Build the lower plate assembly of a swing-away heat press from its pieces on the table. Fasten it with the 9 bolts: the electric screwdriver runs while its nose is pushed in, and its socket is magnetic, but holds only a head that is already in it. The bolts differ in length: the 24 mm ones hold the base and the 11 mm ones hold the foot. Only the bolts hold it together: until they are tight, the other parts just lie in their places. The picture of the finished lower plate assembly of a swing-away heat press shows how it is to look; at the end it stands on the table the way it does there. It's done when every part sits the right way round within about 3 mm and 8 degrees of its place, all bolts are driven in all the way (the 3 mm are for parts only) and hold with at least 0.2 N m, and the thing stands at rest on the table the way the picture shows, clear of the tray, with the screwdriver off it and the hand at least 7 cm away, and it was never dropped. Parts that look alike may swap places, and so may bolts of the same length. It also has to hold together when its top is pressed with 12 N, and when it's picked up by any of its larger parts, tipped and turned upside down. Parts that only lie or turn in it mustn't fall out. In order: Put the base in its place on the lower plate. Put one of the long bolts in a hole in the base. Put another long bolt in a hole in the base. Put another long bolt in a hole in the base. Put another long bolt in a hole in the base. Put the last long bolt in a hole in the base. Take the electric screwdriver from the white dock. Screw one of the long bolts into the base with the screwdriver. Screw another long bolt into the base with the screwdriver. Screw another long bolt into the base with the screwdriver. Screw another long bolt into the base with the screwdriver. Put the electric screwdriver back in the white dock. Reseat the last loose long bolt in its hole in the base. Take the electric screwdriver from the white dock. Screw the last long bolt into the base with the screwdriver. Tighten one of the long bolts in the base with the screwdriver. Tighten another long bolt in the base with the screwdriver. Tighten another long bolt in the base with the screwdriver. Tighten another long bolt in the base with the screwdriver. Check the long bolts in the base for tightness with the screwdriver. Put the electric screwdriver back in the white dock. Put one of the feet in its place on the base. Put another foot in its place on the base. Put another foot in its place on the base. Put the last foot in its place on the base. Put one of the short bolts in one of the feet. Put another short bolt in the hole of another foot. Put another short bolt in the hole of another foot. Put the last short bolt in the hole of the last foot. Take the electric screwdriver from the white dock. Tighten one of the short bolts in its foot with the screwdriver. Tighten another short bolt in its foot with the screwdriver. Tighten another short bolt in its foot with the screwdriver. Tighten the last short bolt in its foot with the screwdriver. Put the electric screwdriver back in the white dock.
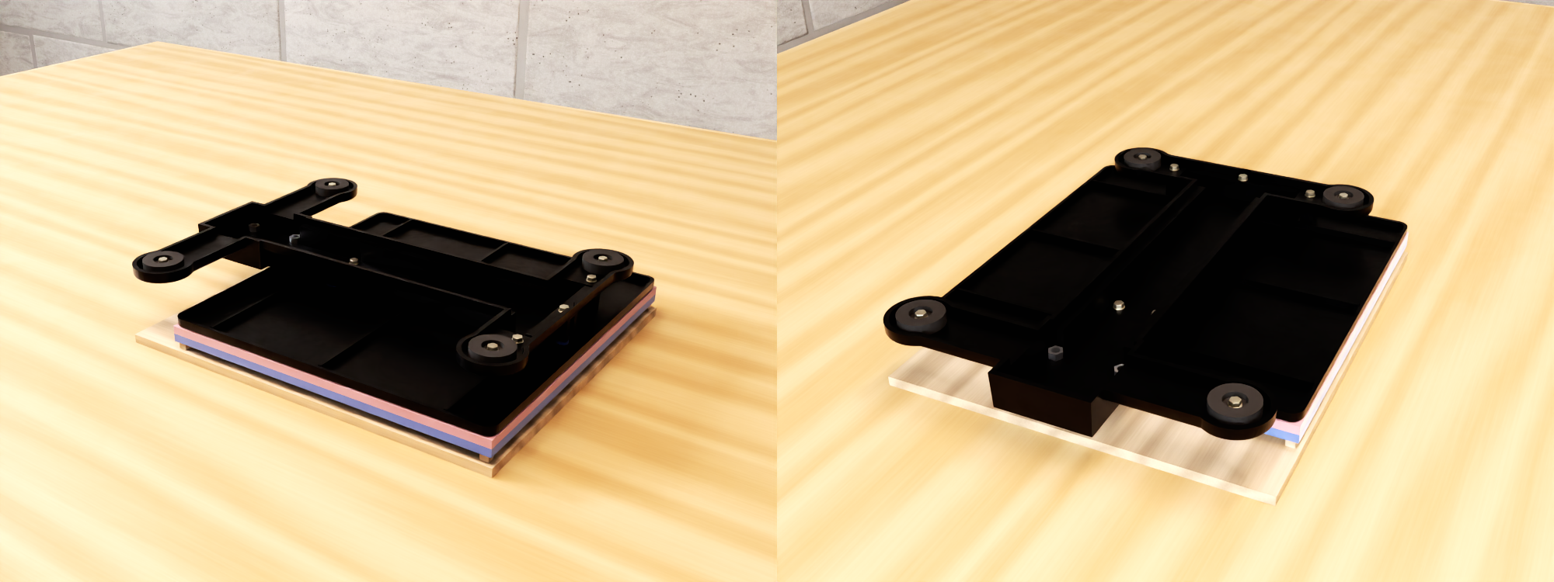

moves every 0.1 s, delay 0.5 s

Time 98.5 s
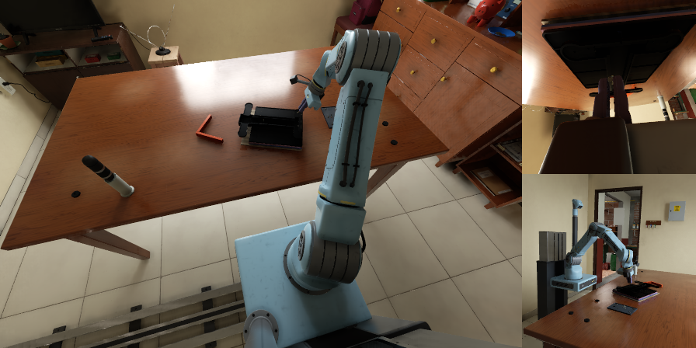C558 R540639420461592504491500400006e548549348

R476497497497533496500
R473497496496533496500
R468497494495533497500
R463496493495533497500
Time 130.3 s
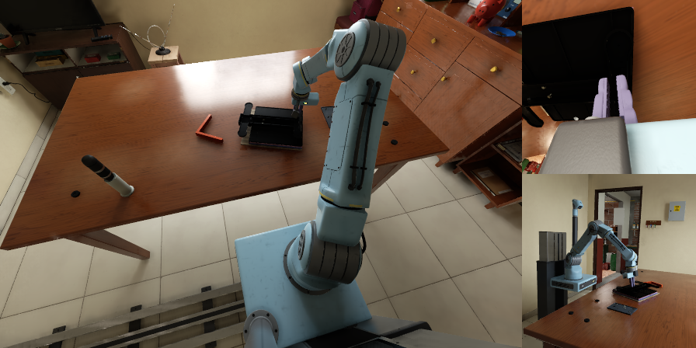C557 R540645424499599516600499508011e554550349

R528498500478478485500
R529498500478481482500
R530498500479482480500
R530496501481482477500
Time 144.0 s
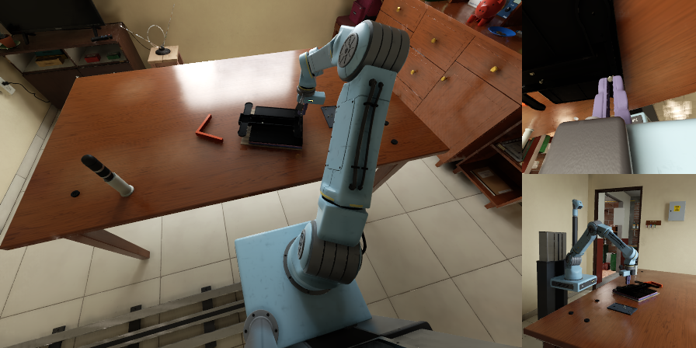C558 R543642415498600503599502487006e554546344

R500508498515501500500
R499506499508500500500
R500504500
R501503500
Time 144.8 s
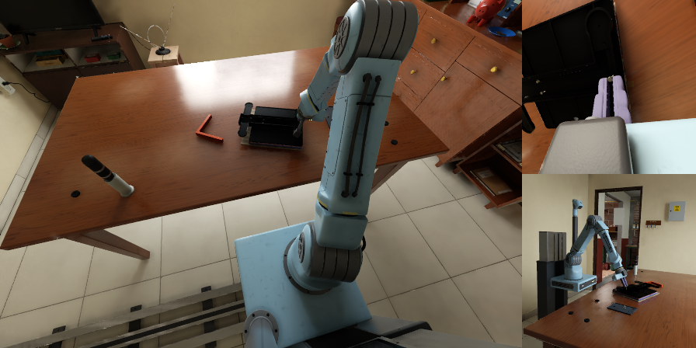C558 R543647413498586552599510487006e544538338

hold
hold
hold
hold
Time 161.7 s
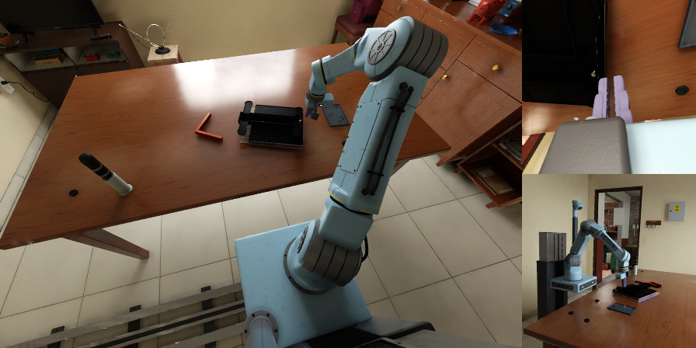C558 R553643415499600498598502521007e564549345

R515502505492468494500
R516502506494467494500
R515503507496466493500
R515503507497466493500
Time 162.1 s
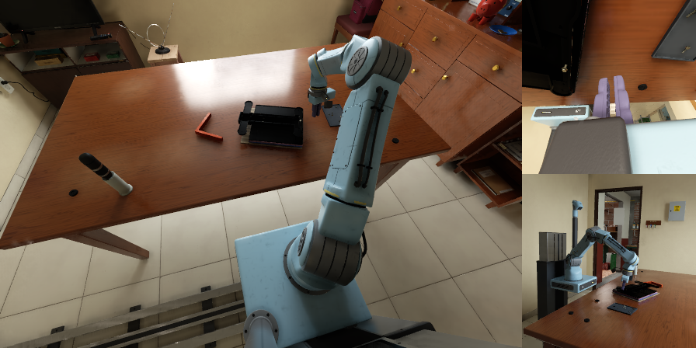C558 R560645416514597478584500555007e560560354

R514502507498467493500
R514502508499467493500e504492494
R514502508500467493500
R514502509500467493500
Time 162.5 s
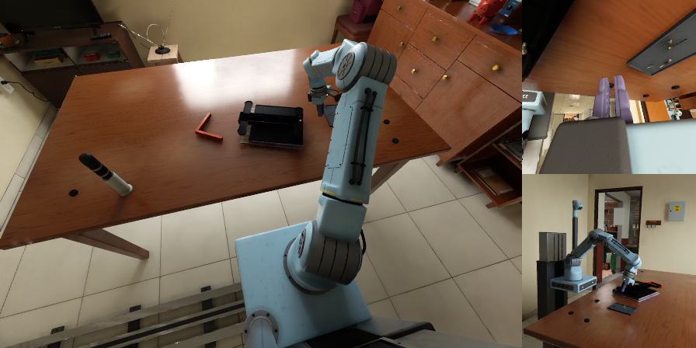C558 R567646419534592481548500588007e557561356

R513502509501467493500
R513502509503466493500
R513502509504466494500
R512502509504467494500e515492489
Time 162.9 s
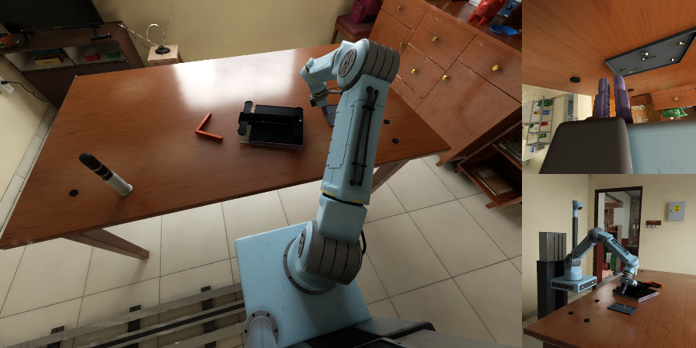C558 R574647423549587503494500600007e558558354

R511502510504468494500
R510502509505469496500
R509502508506469497500
R509502506506471497500e533503487
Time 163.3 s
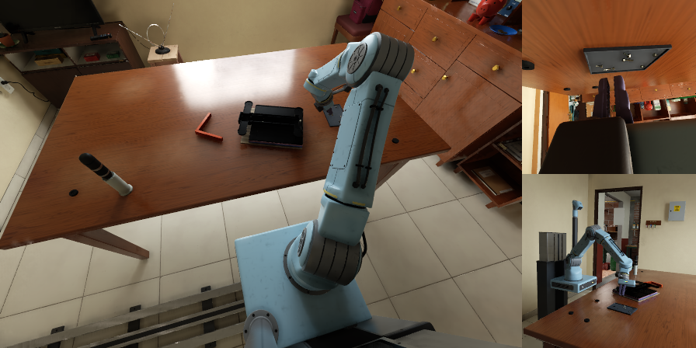C558 R579648426550582528451500587007e561554350

R509502506505471497500
R508503506505478499500
R504507504503487500500
R502508502502494500500
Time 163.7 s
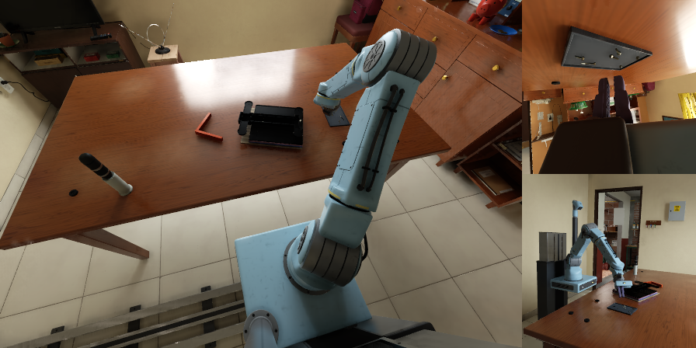C558 R583649431534575557414500551007e568552345

R501504501
hold
hold
hold
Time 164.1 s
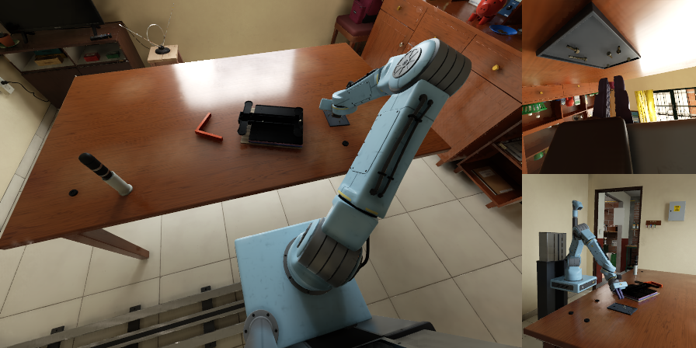C558 R586651432519571568403500526007e582556341

hold
hold
hold
hold
hold
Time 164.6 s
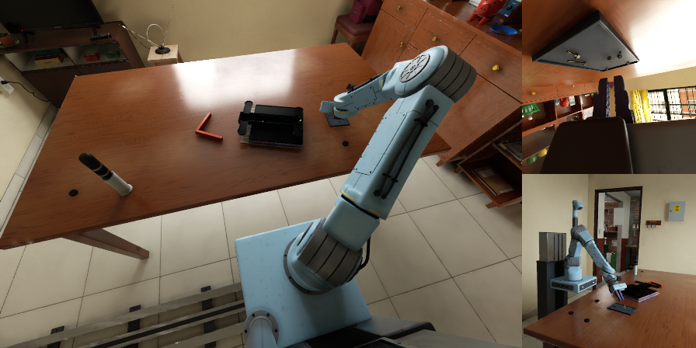C558 R586652432517570569403500524007e585557341

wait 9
R500502502
R501505506
R502508510500499500500
R503511514
R503513515
R501512513
R502509508
R501506503
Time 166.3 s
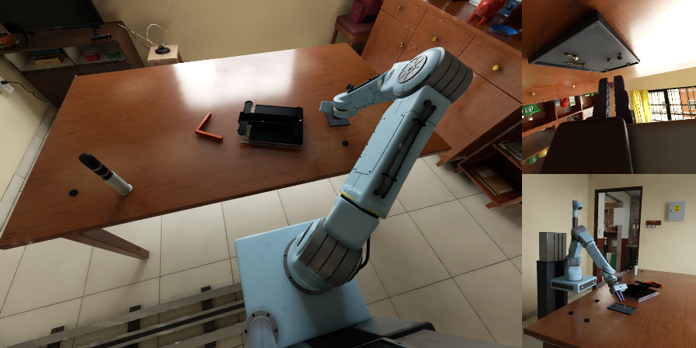C558 R587654436517570569403500524007e585559342

hold
R500501500
R500501500
hold
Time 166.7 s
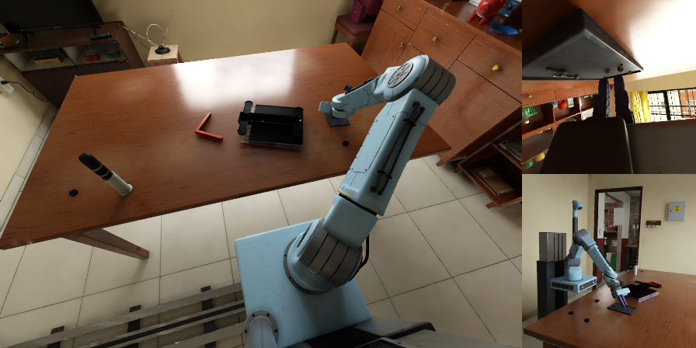C558 R587659440517570569403500524007e584565347

hold
hold
hold
hold
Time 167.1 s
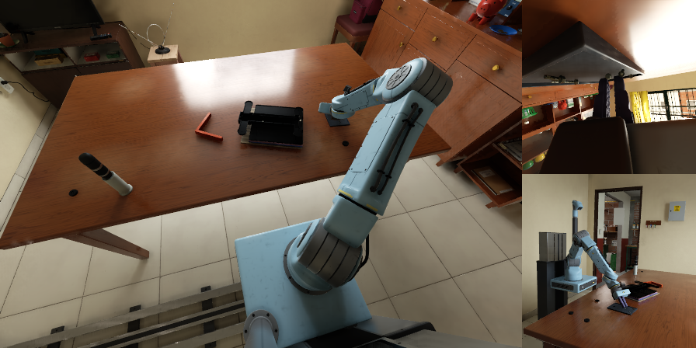C558 R587659440517570569403500524007e585566347

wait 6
R500501500
R500502500
R500502500
hold
hold
hold
hold
hold
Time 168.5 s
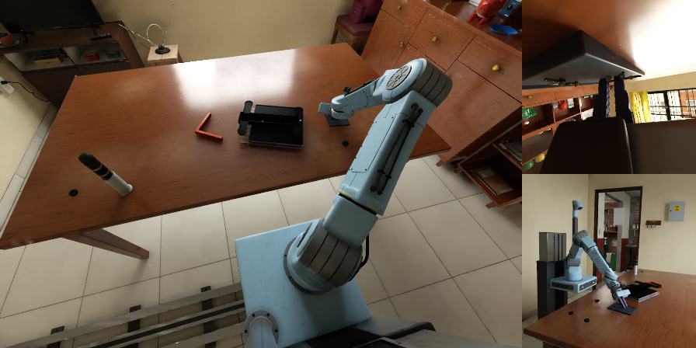C558 R587660440517570569403500524007e585566347

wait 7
R500500500499499501493
hold
R500500500500500500500
hold
hold
hold
hold
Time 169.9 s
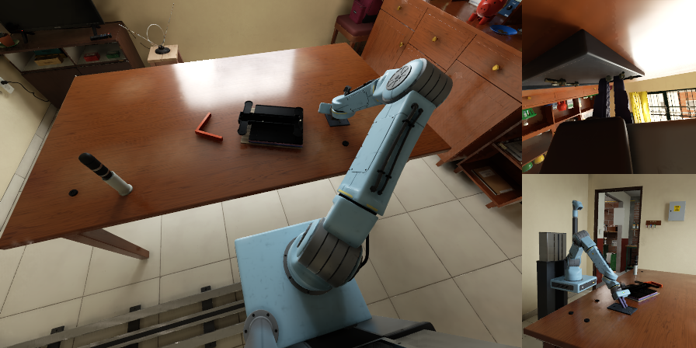C558 R587660440516571569403500523002e585566347

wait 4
R500497500
R502494500
R507494502
R512497504
R509501503500501500500
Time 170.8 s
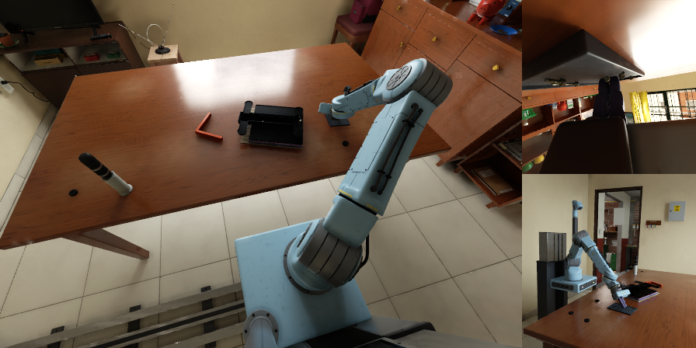C558 R587660440516571569403500523002e585566347

R504504501
R501504500
R501503500
R500502500
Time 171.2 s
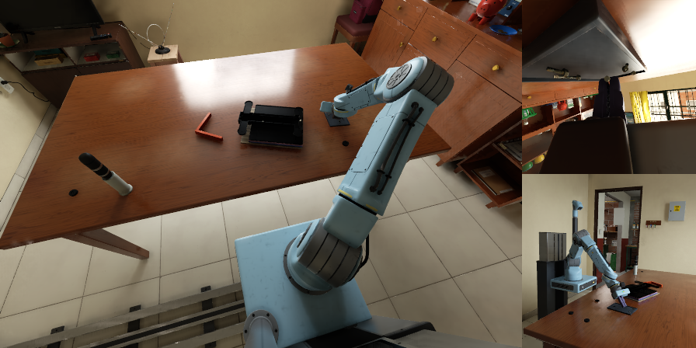C558 R591658441516571569403500523002e585565347

R500502500
hold
hold
hold
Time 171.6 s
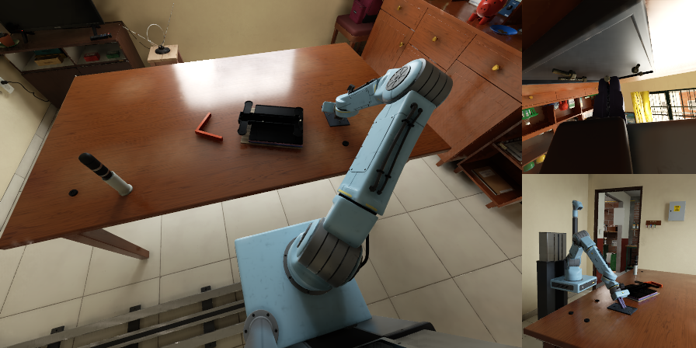C558 R591659441517571569403500524002e585566347

hold
R500500500500500500504
hold
R500500500500500500514
R500500500500500500503
hold
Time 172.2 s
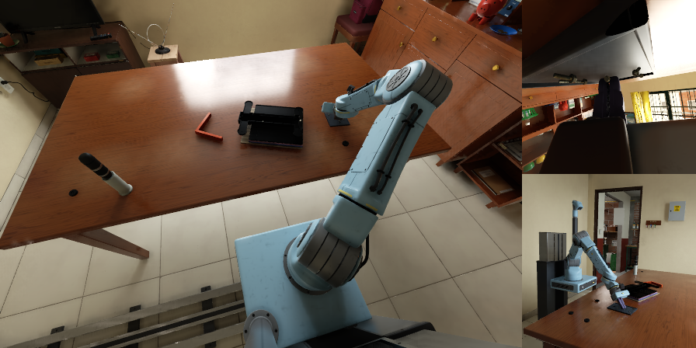C558 R591660441517571569403500524002e586567347

hold
hold
hold
hold
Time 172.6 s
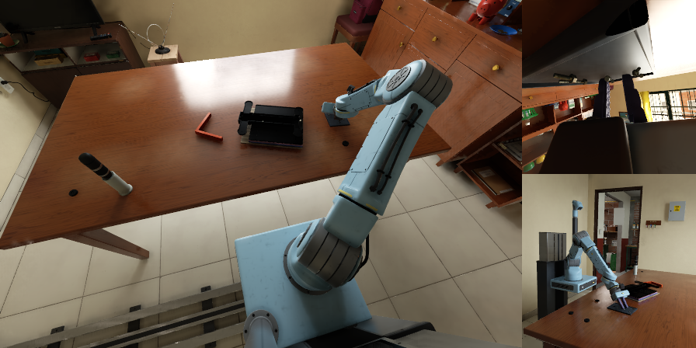C558 R591660441517571569403500524018e586567347

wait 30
R500499500
R501496500
R501490498
R499484496
R497480492
R495482486
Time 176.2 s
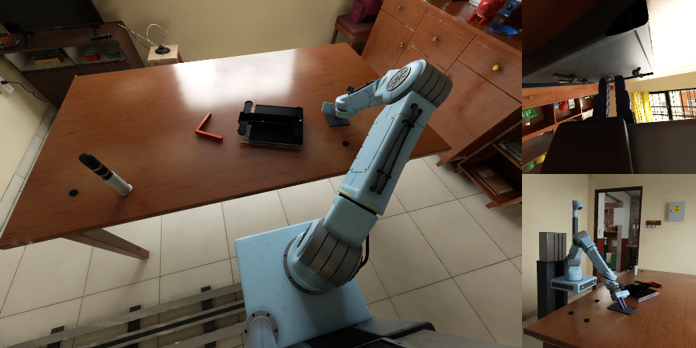C558 R591660441517571569403500524008e586567347

R496488484
R498498491
R499504498
R500504500
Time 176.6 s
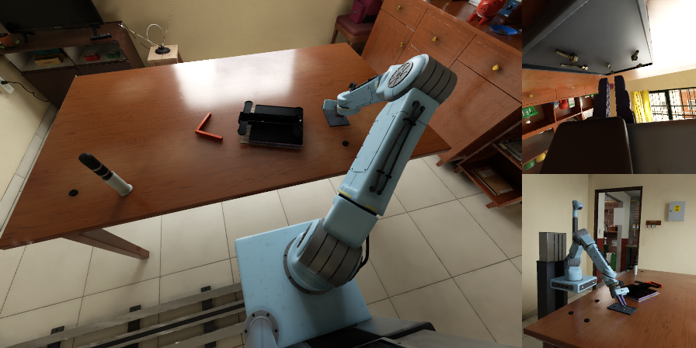C558 R591654439517571569403500524008e584561345

R501502499
hold
hold
hold
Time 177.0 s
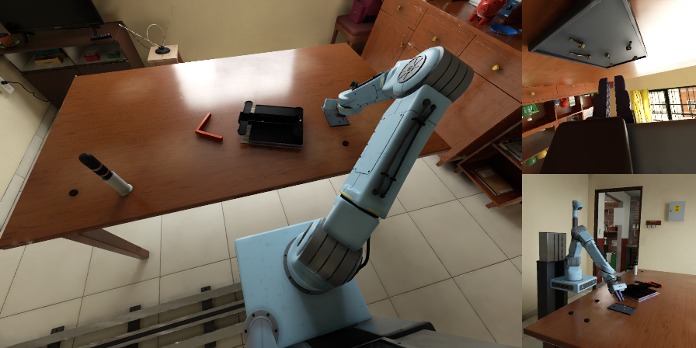C558 R590652435517571569403500524008e585558341

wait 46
R500503503
R501506507
R503509513
R504511516
R503512515
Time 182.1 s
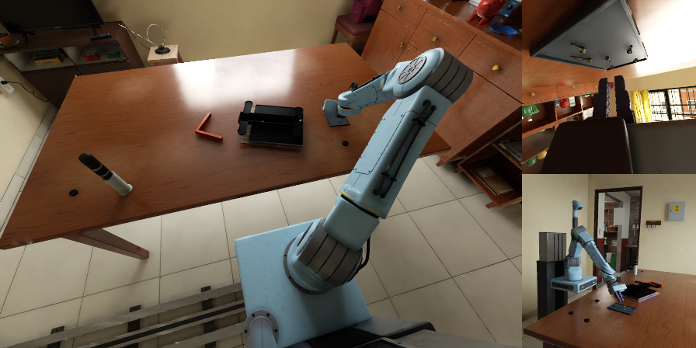C558 R590652435517571569403500524008e585559341

R503511510
R501507505
R501504502
hold
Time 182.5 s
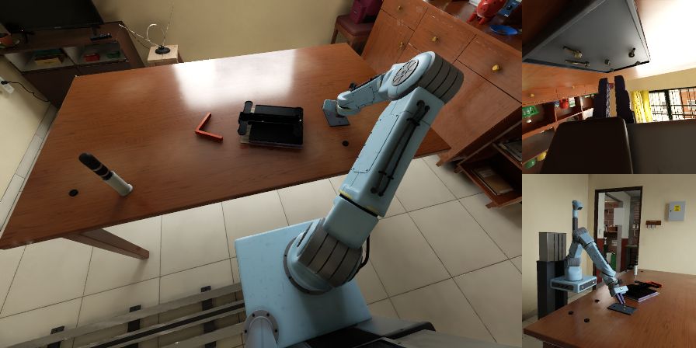C558 R591656440517571569403500524008e584563346

R500502500
hold
hold
hold
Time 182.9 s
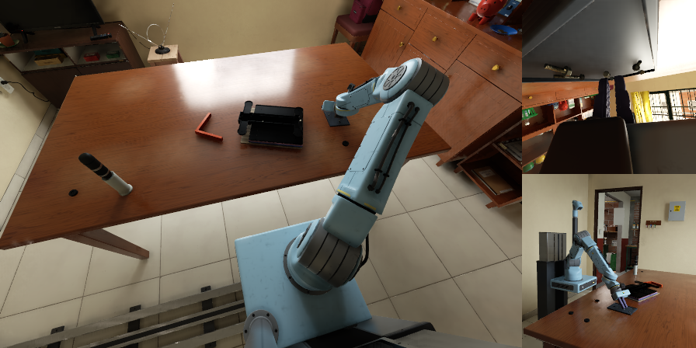C558 R592659443517571569403500524008e584567348

hold
hold
hold
hold
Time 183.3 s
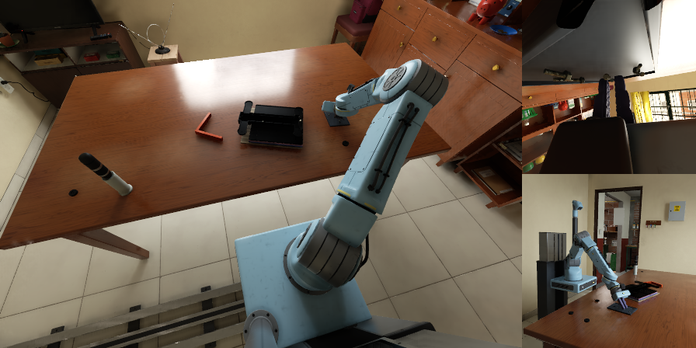C558 R592659443517571569403500524008e584567348

hold
hold
hold
hold
hold
R500501500
R500502500
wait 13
R500500500500500500492
hold
hold
hold
hold
hold
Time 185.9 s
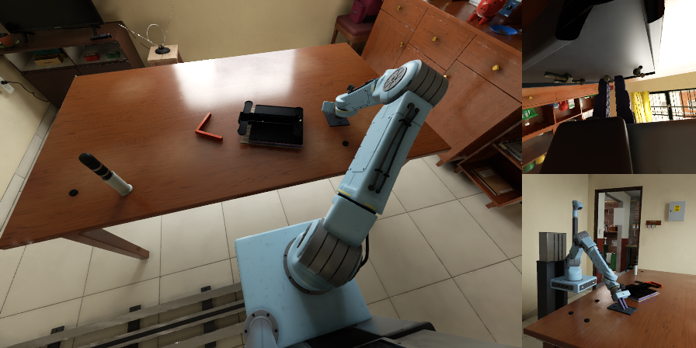C558 R592660443517571569403500524008e585567348

hold
hold
hold
hold
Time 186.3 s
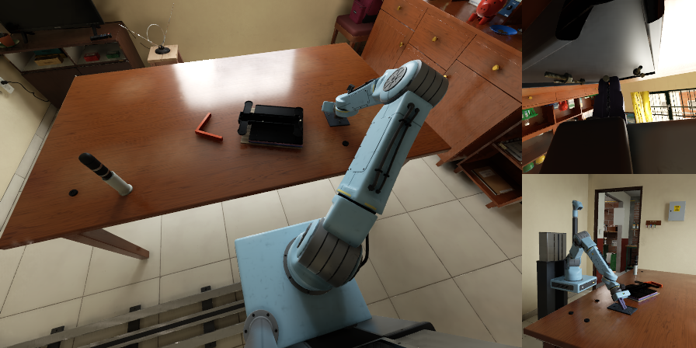C558 R592660443517571569403500524002e585567348

R500498500
R500494500
hold
R500500500
R501504500
R501504500
hold
R500501500
R499501500
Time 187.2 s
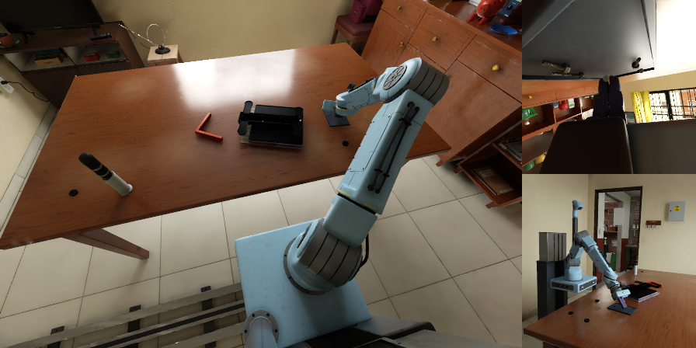C558 R592658443517571569403500524002e584566348

hold
hold
hold
hold
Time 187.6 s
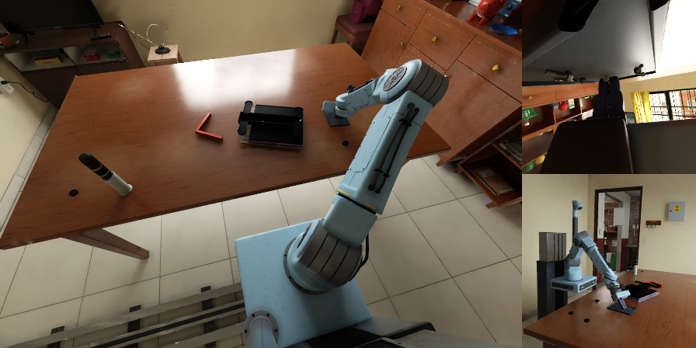C558 R592660443517571569403500524002e584567348

R500500500500500500504
hold
R500500500500500500514
R500500500500500500503
hold
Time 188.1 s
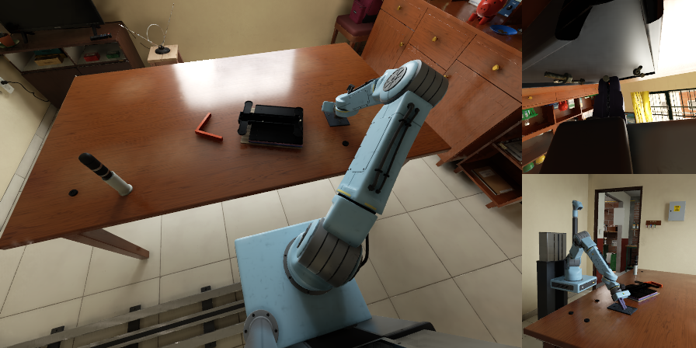C558 R592660443517571569403500524002e584567348

hold
hold
hold
hold
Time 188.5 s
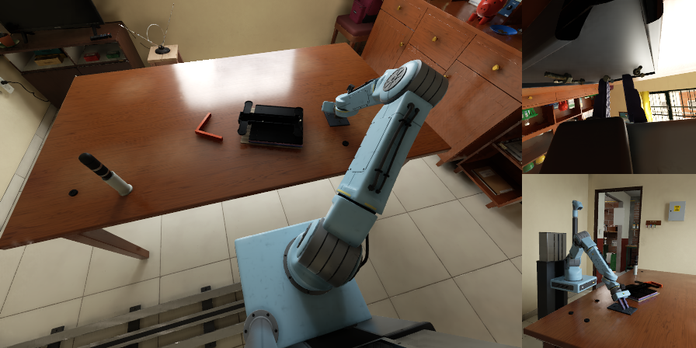C558 R592660443517571569403500524020e584567348

hold
hold
hold
hold
hold
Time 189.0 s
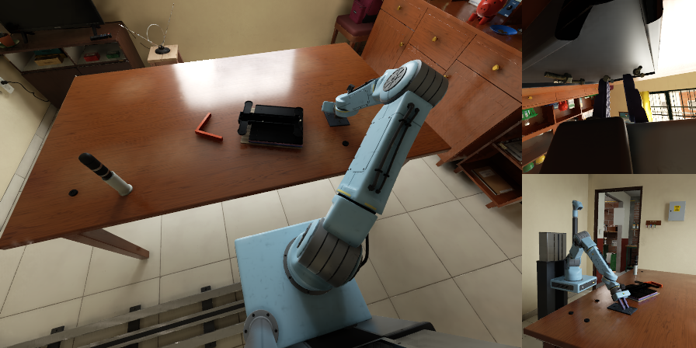C558 R592660443517571569403500524008e584567348

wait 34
R501496500
R501492500
R500486496
R498481491
R496480485
R494485480
R496496485
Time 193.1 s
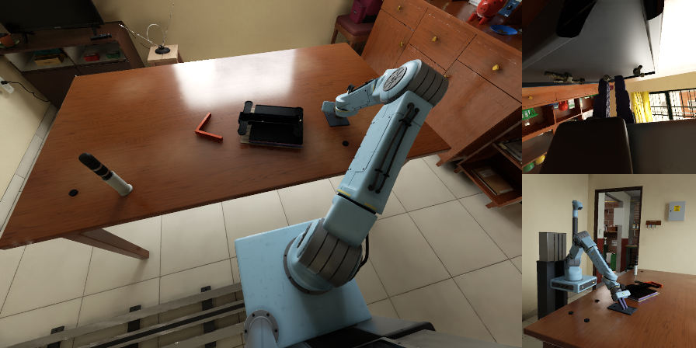C558 R592658443517571569403500524008e584566348

R499503494
R499506499
R500503499
hold
